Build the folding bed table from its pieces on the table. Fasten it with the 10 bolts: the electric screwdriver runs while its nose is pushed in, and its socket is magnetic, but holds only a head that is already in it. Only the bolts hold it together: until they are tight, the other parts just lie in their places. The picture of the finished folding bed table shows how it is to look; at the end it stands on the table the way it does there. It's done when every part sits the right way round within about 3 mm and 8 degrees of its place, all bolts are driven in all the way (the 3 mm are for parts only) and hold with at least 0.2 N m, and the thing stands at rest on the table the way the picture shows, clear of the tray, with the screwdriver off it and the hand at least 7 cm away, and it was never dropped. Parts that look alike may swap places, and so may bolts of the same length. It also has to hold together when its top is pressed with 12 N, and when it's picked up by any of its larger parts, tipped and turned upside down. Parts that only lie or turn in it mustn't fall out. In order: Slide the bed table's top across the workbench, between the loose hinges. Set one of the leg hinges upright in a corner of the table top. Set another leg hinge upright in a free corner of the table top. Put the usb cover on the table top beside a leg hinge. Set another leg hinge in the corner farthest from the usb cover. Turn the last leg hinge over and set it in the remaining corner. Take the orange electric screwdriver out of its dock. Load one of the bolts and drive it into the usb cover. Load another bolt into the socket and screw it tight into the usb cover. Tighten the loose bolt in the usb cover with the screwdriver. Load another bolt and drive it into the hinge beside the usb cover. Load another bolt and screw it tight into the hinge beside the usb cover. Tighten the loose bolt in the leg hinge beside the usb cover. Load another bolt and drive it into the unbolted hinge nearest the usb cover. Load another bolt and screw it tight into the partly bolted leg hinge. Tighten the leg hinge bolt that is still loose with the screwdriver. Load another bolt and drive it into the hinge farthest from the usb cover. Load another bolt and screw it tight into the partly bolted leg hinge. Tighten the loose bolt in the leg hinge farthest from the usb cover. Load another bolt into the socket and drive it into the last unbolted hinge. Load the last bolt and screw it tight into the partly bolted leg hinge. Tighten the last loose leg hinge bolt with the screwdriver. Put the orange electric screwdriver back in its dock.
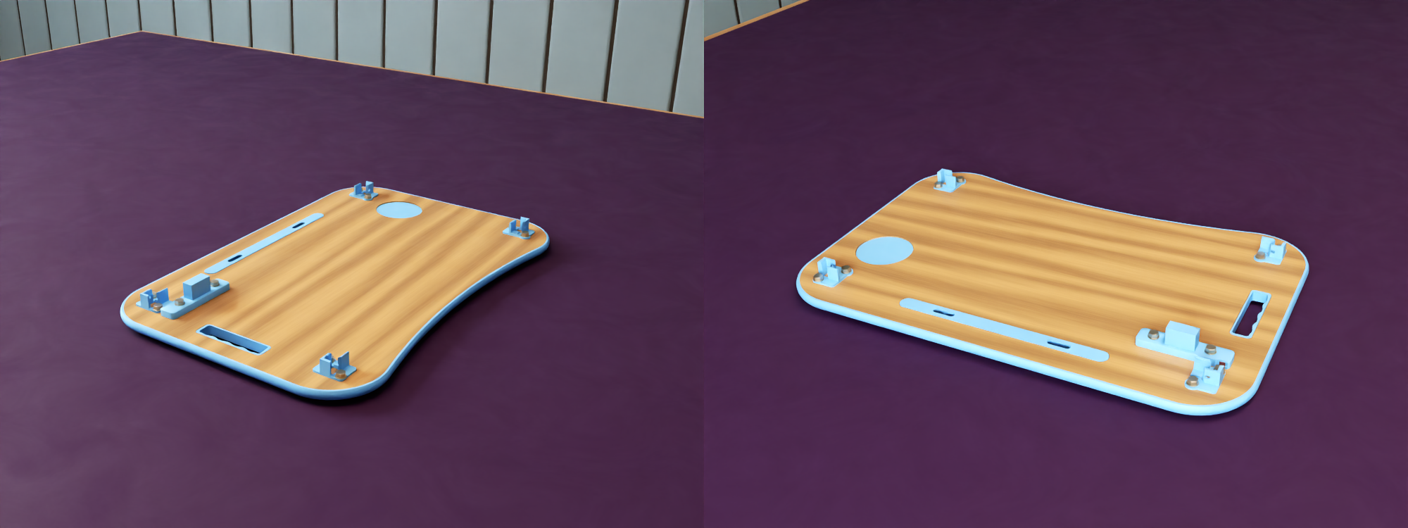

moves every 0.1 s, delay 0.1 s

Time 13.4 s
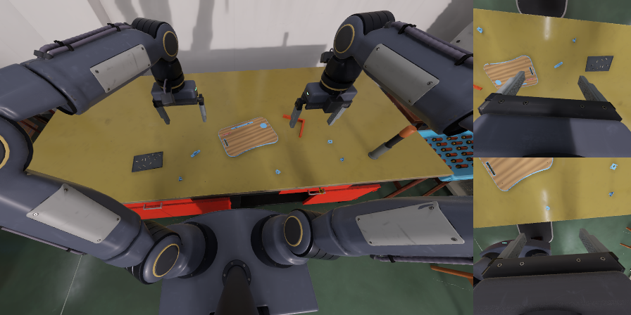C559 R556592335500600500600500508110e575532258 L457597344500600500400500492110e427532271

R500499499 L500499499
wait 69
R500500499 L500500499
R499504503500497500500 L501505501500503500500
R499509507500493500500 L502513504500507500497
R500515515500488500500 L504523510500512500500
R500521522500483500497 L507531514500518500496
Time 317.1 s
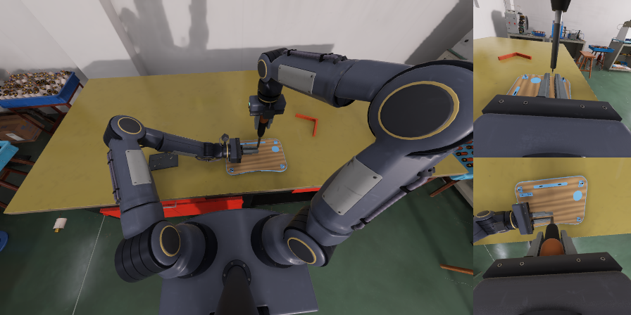C559 R523615352499600500600500508034e555531284 L524654352599509509509500400009e413594326

R492499505 L484505500499497506500
R485505510 L478510501499495512509
R477512516 L473516502497492518497
R471519521 L468520503496490524500
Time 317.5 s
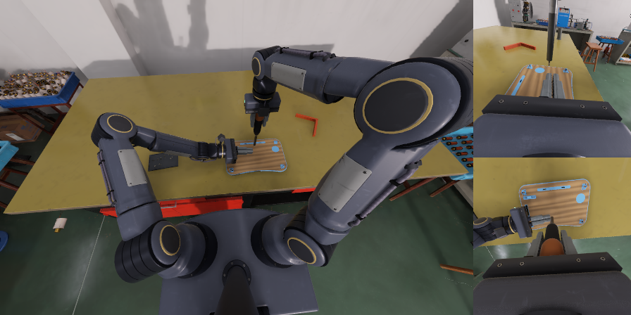C559 R517617357500600500600500508034e550533290 L515659353595526516517499401002e410586322

R467524524 L467522504495489526500
R468526524 L471521504494490524500
R474525521 L477520502494492519500
R481521515 L486519500496494513500
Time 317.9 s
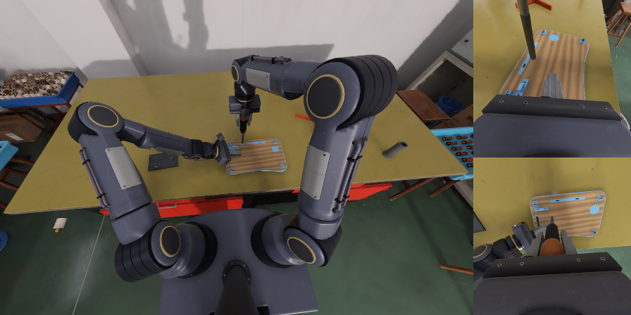C559 R504629367500600500600500508034e537540303 L502668354577558525531500405000e412574317

R487516508 L492517500498497508500
R494510503 L497513499
R499504500 L500510499500499501500e501508505
L501507499
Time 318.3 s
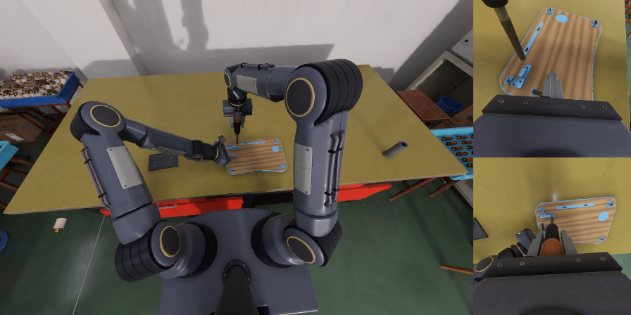C559 R500634370500600500600500508034e534543306 L499675354572564526534500406000e412577319

L501503500
hold
hold
hold
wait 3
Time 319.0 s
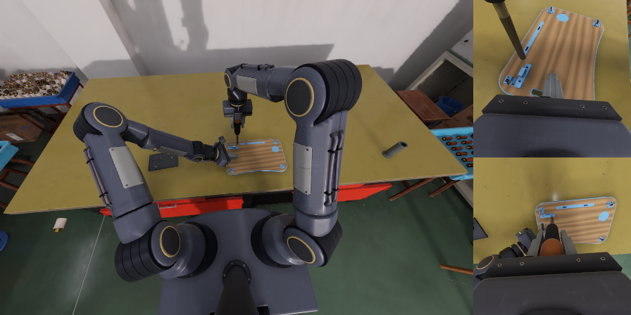C559 R500634370500600500600500508034e534543307 L500675355572564527534500406000e412577319

hold
hold
hold
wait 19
R500502499
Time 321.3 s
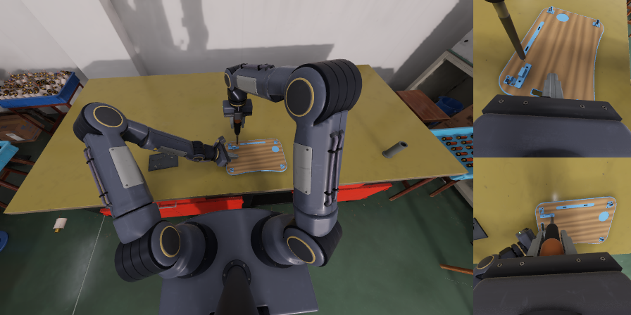C559 R500634370500600500600500508034e534543307 L500675355572564527534500406000e412577319

R500506499
R500509499
R500509499
R500507499
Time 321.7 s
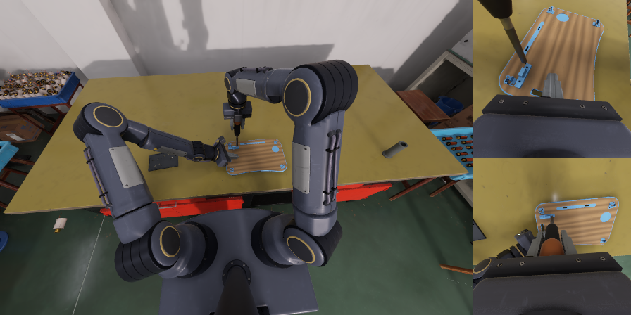C559 R500638370500600500600500508034e533544308 L500675355572564527534500406000e412577319

R500505499
R500503499
R500502499
hold
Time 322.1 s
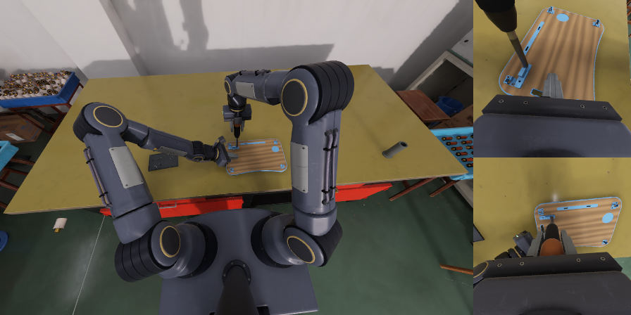C559 R500641370500600500600500508034e533545309 L500675355572564527534500406000e412577319

hold
hold
hold
hold
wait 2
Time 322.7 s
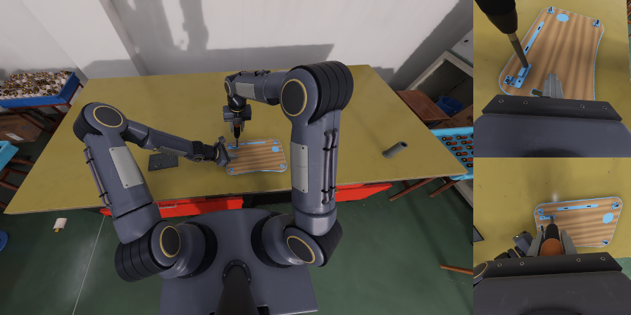C559 R500641370500600500600500508034e533545309 L500675355572564527534500406000e412577319

hold
hold
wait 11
R501499499
R502500500
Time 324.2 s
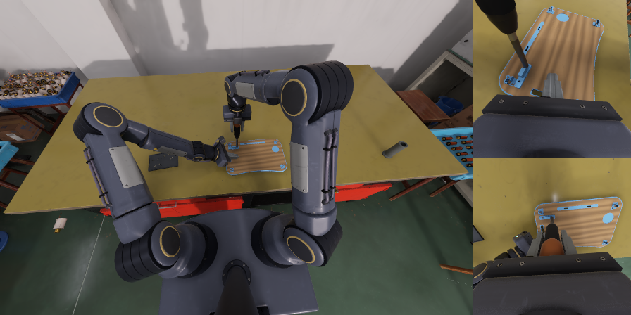C559 R500641370500600500600500508034e533545309 L500675355572564527534500406000e412577319

R502501500
R501501499
R500500498
R500500498
